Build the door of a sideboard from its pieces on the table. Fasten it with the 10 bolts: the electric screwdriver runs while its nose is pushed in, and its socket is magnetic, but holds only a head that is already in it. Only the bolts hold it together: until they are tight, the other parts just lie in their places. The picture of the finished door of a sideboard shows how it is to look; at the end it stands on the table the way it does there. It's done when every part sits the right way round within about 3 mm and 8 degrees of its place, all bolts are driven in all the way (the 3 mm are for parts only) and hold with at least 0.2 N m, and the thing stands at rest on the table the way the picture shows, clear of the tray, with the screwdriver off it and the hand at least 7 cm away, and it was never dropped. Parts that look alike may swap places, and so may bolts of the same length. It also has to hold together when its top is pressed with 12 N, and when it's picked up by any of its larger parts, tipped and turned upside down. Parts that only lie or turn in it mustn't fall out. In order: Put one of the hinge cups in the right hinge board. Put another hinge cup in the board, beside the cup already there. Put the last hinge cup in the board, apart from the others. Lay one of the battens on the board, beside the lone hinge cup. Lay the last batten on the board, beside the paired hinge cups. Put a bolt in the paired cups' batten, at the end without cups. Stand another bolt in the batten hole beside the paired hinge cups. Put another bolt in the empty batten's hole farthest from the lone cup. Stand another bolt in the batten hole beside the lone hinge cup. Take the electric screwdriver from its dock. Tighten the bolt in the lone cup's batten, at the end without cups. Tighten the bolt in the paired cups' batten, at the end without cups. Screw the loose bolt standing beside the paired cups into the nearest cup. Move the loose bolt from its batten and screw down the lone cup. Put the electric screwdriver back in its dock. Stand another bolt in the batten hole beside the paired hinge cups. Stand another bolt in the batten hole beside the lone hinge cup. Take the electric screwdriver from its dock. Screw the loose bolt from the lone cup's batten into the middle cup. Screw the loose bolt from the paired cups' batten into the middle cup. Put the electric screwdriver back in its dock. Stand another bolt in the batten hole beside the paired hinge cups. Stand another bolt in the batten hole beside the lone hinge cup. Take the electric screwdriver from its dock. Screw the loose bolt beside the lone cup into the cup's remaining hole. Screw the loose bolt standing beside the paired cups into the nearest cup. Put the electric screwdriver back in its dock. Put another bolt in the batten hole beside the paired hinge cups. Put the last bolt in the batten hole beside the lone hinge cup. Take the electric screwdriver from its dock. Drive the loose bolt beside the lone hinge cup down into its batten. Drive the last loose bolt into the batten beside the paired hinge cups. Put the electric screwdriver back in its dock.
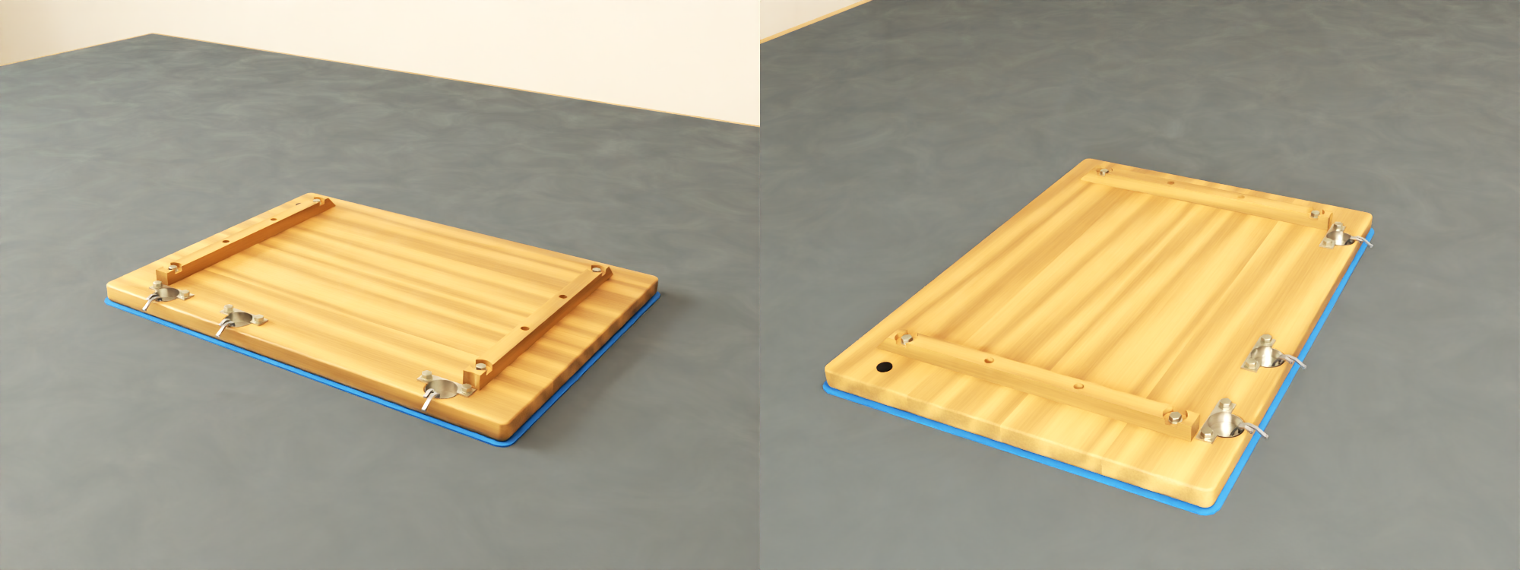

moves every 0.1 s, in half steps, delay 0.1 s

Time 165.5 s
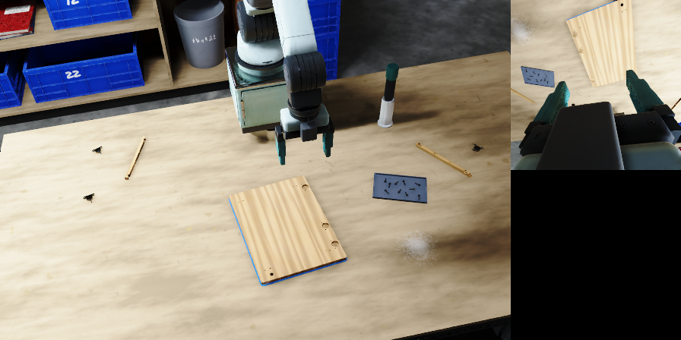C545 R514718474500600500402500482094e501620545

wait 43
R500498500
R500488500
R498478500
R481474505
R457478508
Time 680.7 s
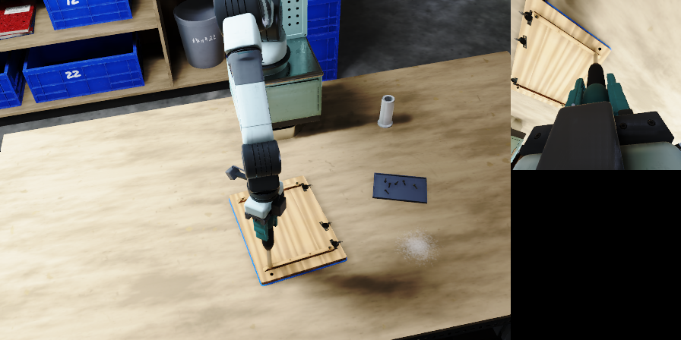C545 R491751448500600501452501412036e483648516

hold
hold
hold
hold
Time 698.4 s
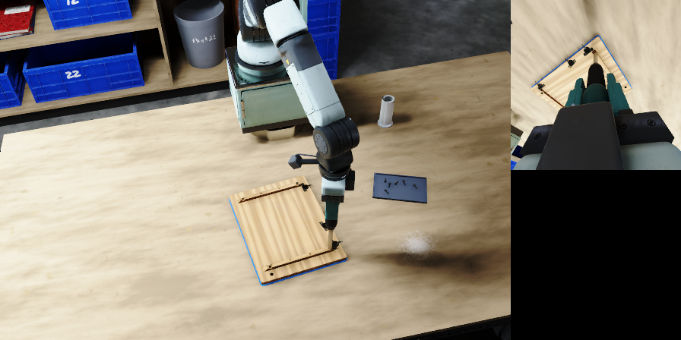C545 R530750460500600501491501400036e499643519

R502496500500430500500
R502494500500444500500
R502490500500468500500
R500486500500486500500
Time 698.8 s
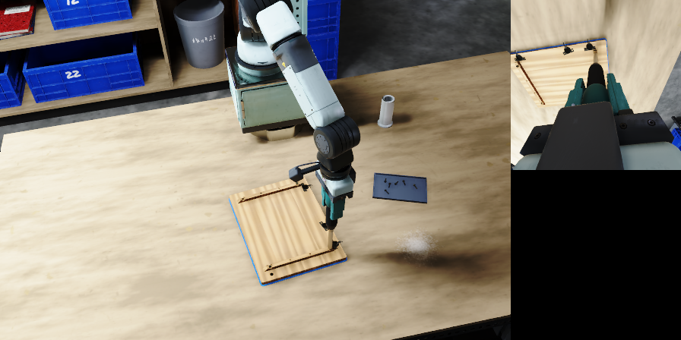C545 R530749460500600500540501408036e495645518

R500482500
R500478500
R500476500500500500500
R501474504
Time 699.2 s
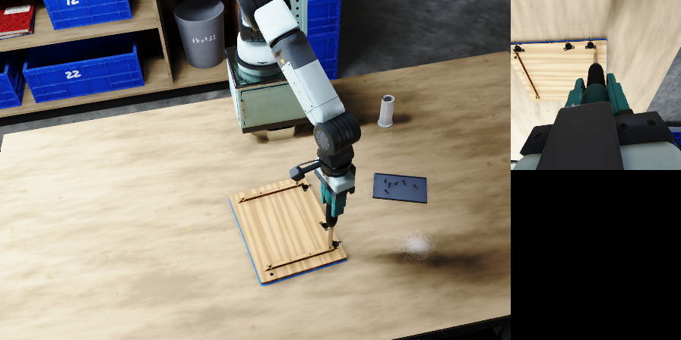C545 R530746460499600501543501410036e495643519

R500480510
R506490525
R509504539
R508518535
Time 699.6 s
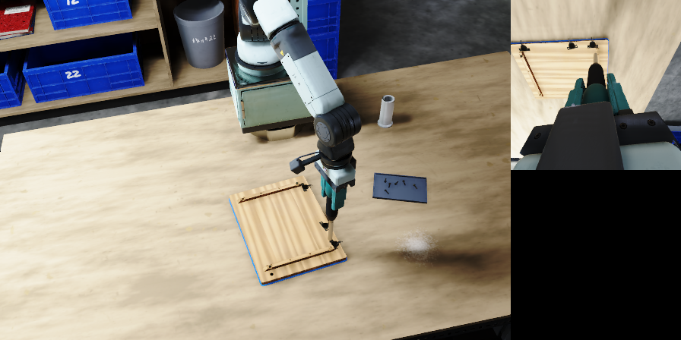C545 R530743463500600500543501410036e494640522

R505528521
R502524510
R501514504
hold
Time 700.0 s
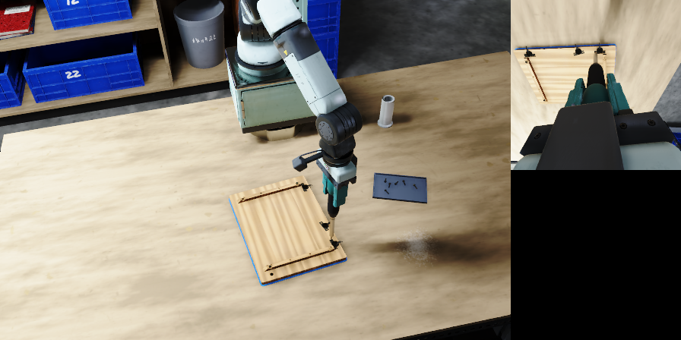C545 R532748468499600501543501410036e496640522

hold
hold
hold
hold
R500498500500500498500
